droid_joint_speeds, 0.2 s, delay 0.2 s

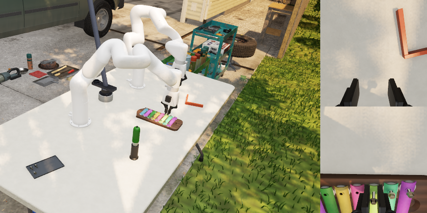R joints 18 36 31 102 -25 54 -31, 455 56 55, -2 -8 -100, 100 4 -3, 11. L joints 29 -23 -23 151 -12 50 106, 390 301 150, 0 0 -100, 100 4 0, 45. Camera 1058 -1475 1010, -35 80 -49, 88 46 12

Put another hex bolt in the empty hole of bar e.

[0.11, 0.06, -0.06, -0.10, -0.07, 0.12, 0.08, 0.92, 0.00, 0.00, 0.00, 0.00, 0.00, 0.00, 0.00, 0.50]
